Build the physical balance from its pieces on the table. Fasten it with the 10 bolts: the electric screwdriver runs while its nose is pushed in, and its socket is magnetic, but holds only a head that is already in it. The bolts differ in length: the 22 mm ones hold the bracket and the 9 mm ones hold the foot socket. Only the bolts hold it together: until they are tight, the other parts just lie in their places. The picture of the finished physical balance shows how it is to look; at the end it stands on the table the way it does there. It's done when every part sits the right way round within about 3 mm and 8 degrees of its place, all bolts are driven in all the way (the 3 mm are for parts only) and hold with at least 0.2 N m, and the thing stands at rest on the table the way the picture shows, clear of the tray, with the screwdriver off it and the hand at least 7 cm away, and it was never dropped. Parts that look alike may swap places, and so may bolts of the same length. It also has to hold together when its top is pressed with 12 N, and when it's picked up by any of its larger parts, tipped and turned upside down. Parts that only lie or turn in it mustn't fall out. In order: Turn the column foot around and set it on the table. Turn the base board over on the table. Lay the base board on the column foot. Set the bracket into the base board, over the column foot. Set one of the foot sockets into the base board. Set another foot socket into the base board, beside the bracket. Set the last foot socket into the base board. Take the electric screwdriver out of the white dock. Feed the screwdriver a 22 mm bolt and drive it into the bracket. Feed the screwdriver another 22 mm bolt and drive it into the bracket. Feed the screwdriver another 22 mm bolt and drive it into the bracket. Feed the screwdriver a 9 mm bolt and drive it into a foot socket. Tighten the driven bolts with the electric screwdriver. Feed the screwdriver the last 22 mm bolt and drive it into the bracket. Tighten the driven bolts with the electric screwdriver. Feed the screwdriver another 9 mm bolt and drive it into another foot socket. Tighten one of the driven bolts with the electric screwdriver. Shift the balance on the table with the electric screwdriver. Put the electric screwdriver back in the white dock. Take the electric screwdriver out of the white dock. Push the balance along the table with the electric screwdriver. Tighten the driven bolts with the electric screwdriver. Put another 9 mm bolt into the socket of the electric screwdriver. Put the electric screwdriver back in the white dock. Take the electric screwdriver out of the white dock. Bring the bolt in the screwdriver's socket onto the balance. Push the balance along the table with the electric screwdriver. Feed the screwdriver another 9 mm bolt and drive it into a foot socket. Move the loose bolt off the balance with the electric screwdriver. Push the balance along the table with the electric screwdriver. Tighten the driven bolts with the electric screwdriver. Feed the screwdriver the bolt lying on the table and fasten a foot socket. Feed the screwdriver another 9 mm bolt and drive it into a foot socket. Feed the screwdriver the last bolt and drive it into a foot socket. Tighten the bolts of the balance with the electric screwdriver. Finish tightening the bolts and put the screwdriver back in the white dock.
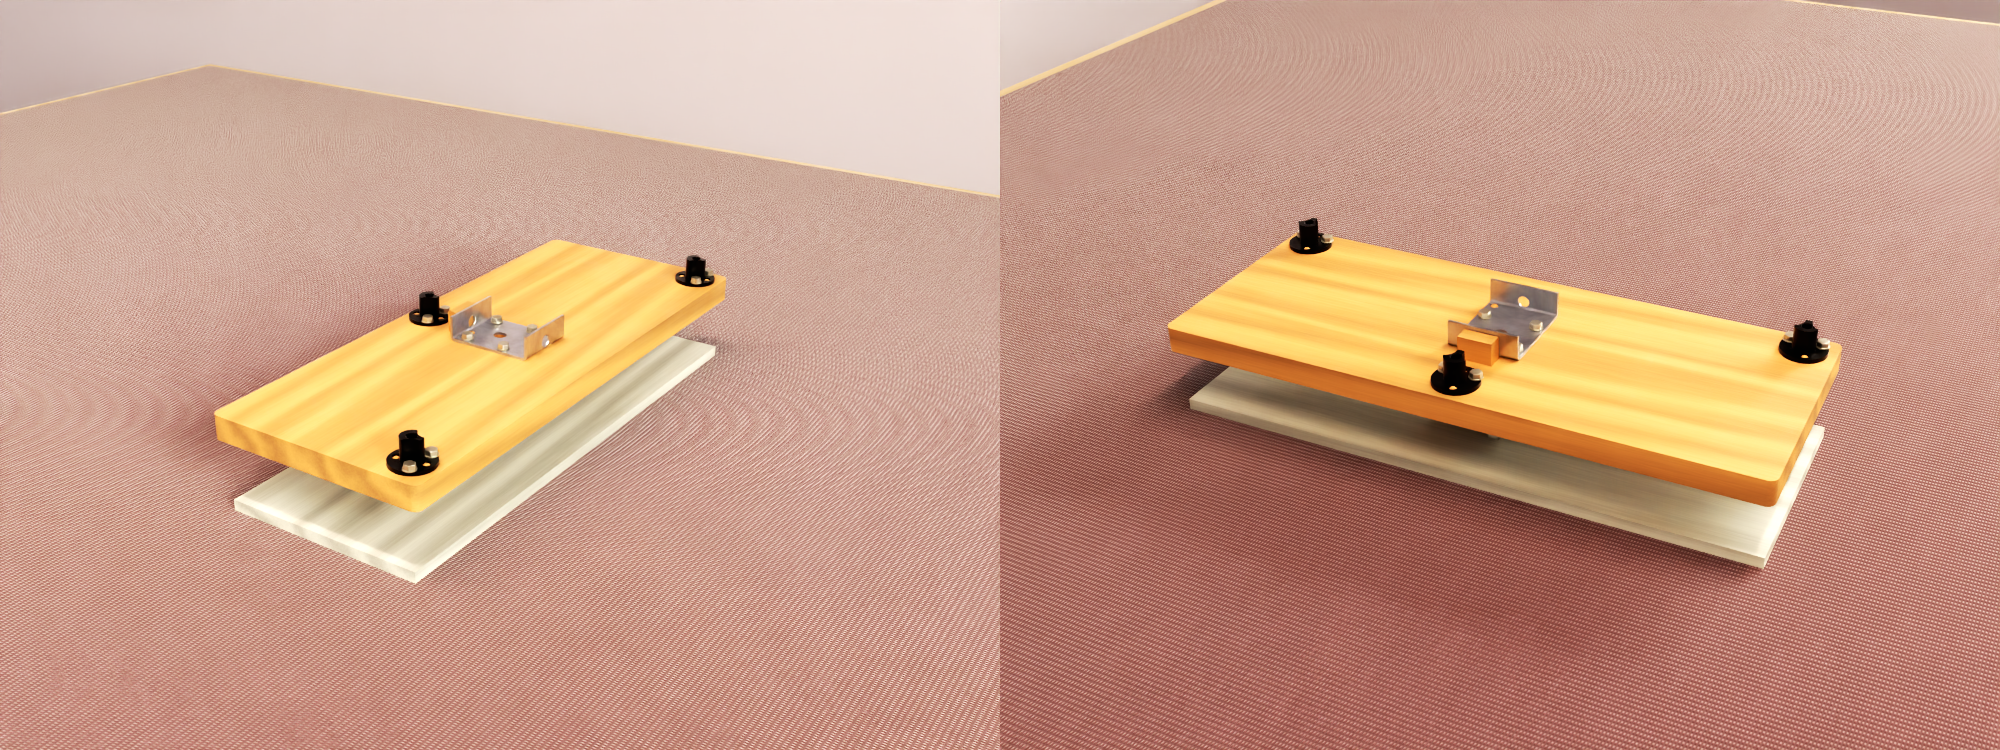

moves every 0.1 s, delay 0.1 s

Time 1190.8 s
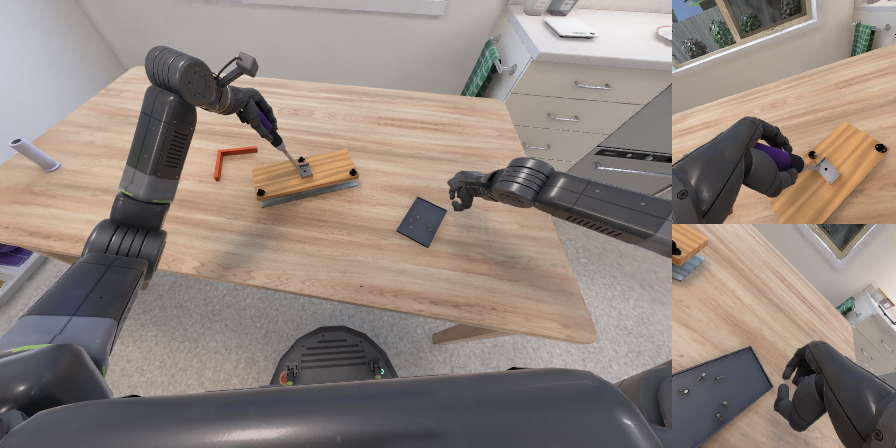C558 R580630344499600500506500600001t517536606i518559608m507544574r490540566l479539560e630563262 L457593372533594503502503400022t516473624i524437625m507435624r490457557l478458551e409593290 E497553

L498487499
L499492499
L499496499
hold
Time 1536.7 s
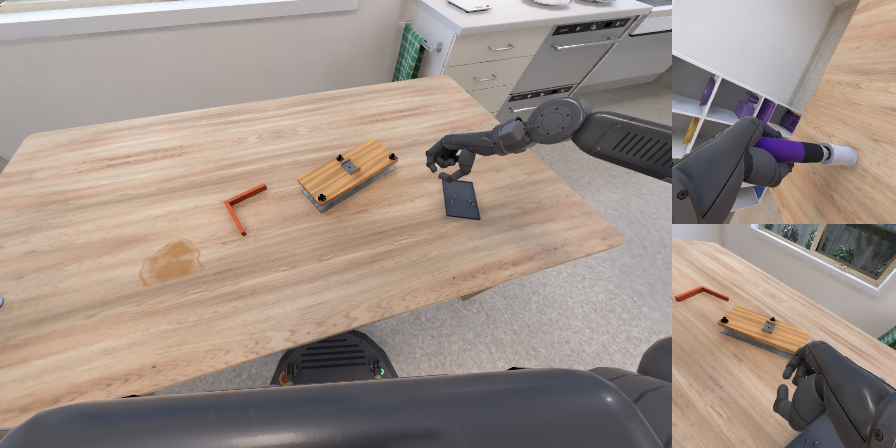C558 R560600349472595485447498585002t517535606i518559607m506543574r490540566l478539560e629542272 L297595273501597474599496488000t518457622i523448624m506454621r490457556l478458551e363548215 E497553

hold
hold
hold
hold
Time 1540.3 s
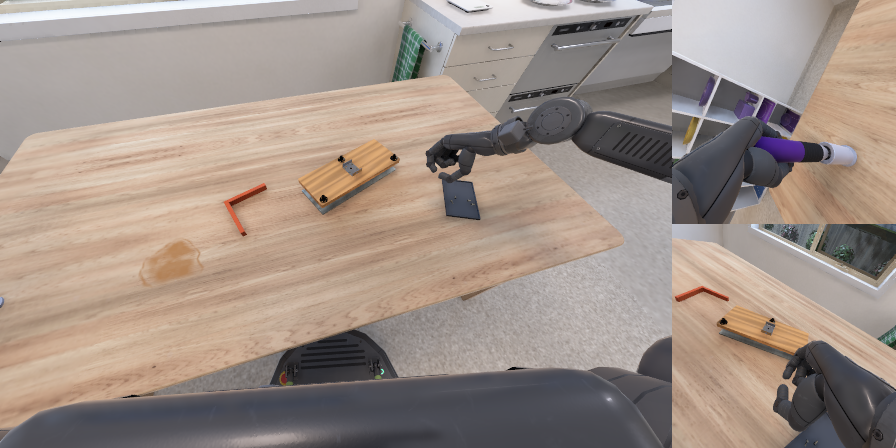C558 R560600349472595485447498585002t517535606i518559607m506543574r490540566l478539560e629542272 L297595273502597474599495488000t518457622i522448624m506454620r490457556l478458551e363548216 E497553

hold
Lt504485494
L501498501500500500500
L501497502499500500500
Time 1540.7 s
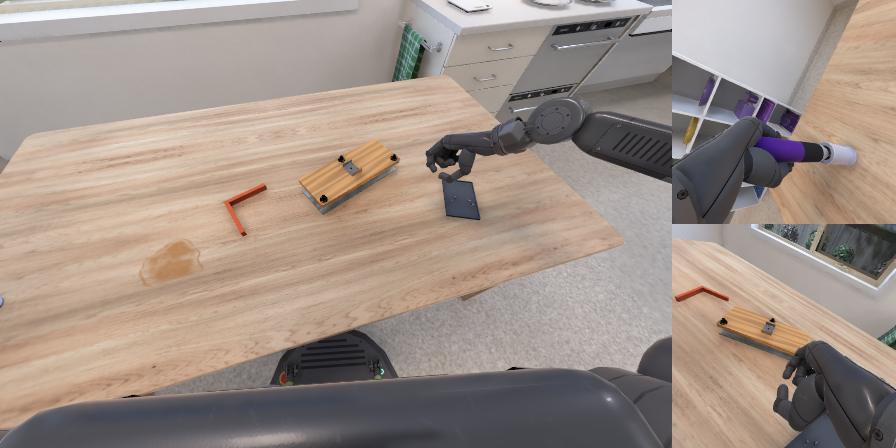C558 R560600349472595485447498585002t517535606i518559607m506543574r490540566l478539560e629542272 L297595273502596473599495488000t518457622i522448624m506454620r490457556l478458551e363548216 E497553

L502497503499500500500t504484493
L502496504498500501500
L503496504498500502500m499502499
L503496504498500502500
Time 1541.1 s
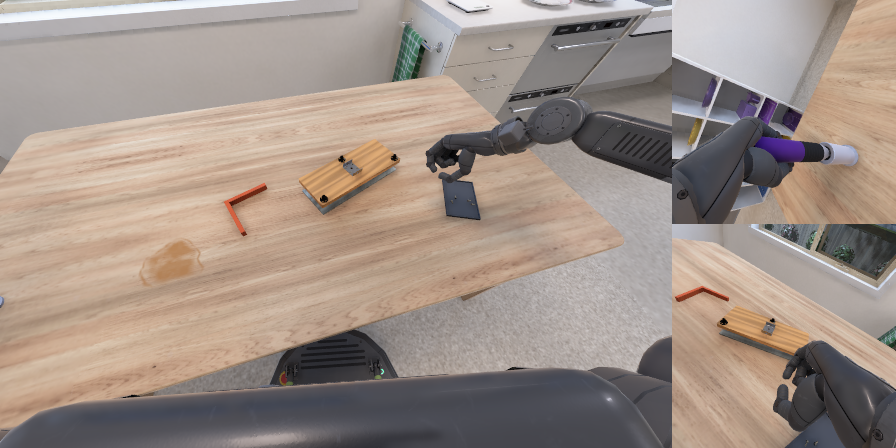C558 R560600349472595485447498584002t517535606i518559607m506543574r490540566l478539560e629542272 L297595274501596470599496488000t518457622i522448624m506454620r490457556l478458551e363548217 E497553

L502497504498500501500
L502497504497500501500t504484494
L501497503i498512495
L501497502499500501500
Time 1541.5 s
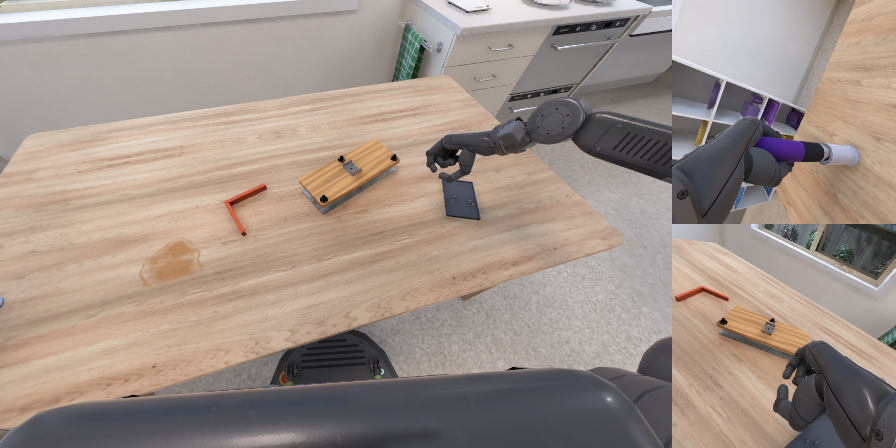C558 R560600349472595485447498585002t517535606i518559607m506543574r490540566l478539560e629542272 L297594275499594466599497489000t518457622i522448624m505455620r490457556l478458551e362548219 E497553

L501497501t504484493
hold
L502497501500500500500
hold
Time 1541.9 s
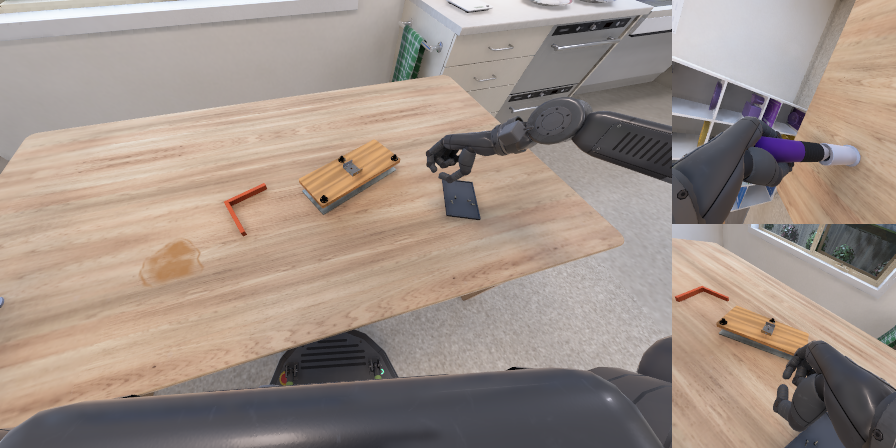C558 R560600349472595485447498585002t517535606i518559607m506543574r490540566l478539560e629542272 L297594275499594466599497489000t518457622i522447624m505455620r490457556l478458551e362548220 E497553

hold
hold
L501498500
hold
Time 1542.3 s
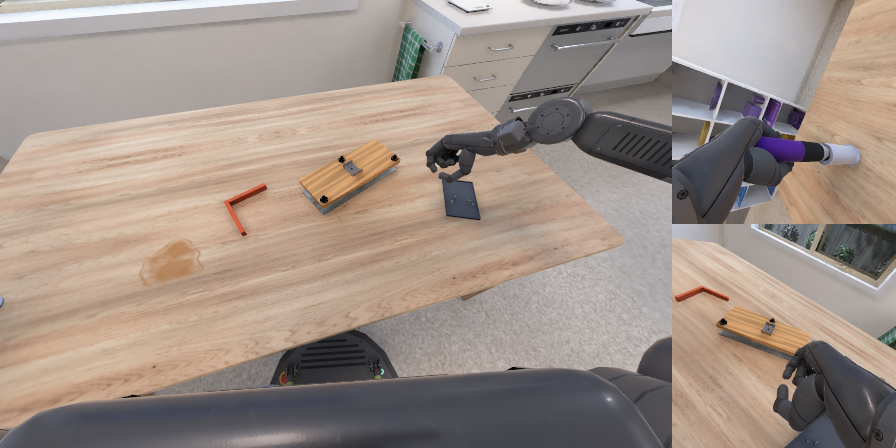C558 R560600349472595485447498585002t517535606i518559607m506543574r490540566l478539560e629542272 L298594275499594465599497489000t518456622i522447624m505455620r490457556l478458551e362548220 E497553

hold
hold
hold
hold
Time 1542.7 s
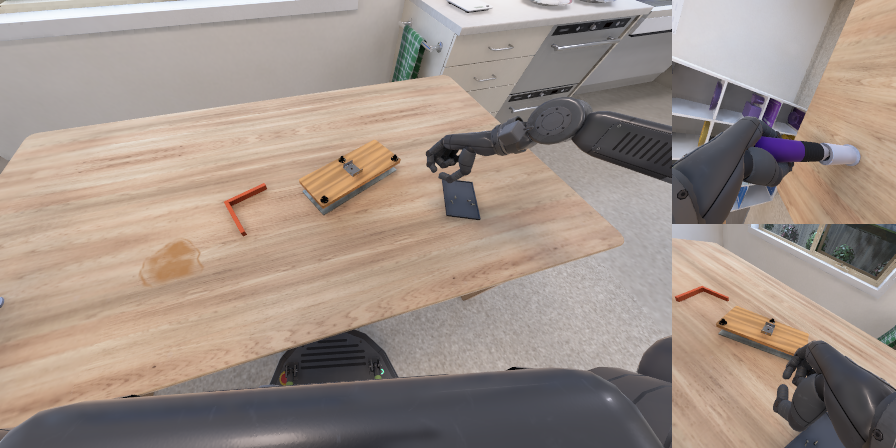C558 R560600349472595485447498585002t517535606i518559607m506543574r490540566l478539560e629542272 L298594275499594465599497489000t518456622i522447624m505455620r490457556l478458551e362548220 E497553

hold
hold
L501498501
hold
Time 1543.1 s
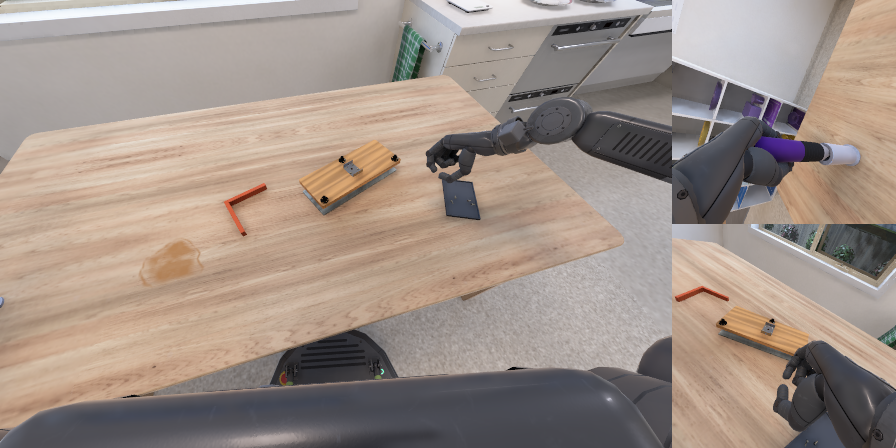C558 R560600349472595485447498585002t517535606i518559607m506543574r490540566l478539560e629542272 L298594275499594465599497489000t518456622i522447624m505455620r490457556l478458551e362548220 E497553

Lt504485494
hold
hold
hold
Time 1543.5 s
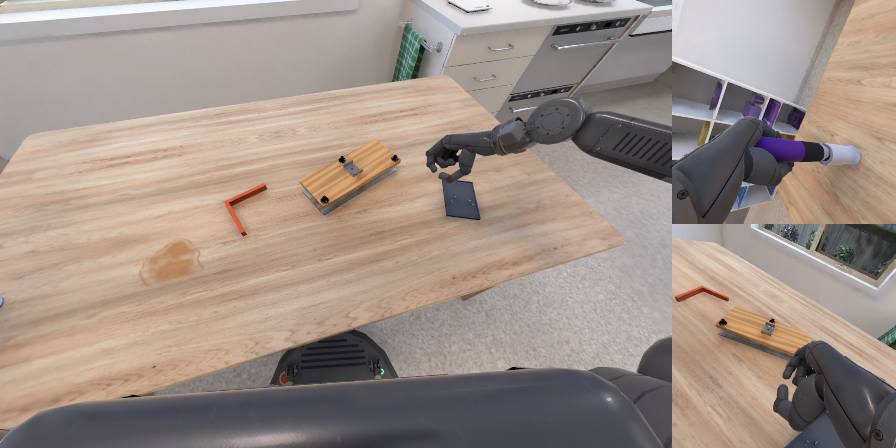C558 R560600349472595485447498585002t517535606i518559607m506543574r490540566l478539560e629542272 L297594275499594465599497489000t518457622i522447624m505455620r490457556l478458551e362548220 E497553

hold
Li498513494
hold
L501498500
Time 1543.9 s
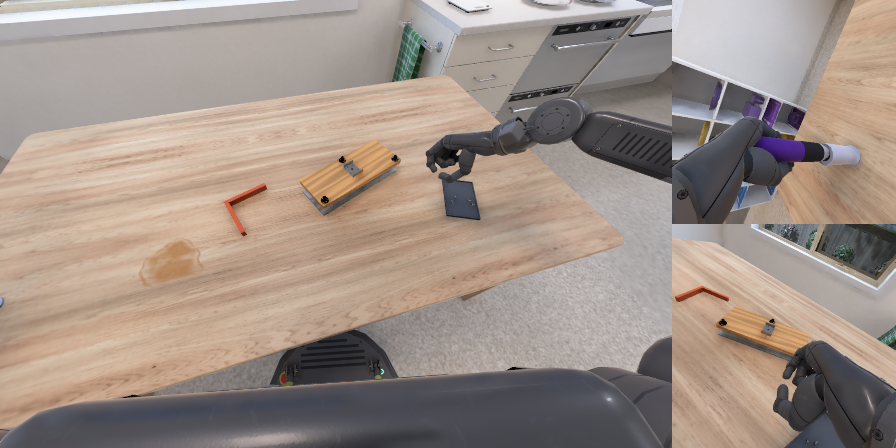C558 R560600349472595485447498585002t517535606i518559607m506543574r490540566l478539560e629542272 L297594275499594465599497489000t518457622i523448624m505455620r490457556l478458551e362548220 E497553

L501498499
L501498499
L500499499t504484493
L500500499
